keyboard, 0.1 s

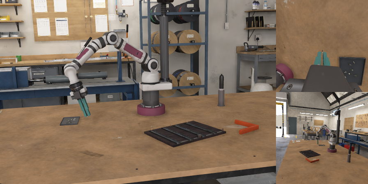R -280 379 1492, 29 96 5, -95 28 11, 6. Camera 447, -1 18 98, 100 3 0

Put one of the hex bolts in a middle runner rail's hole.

> d16 r1 s12 i2 e2 l1 x6
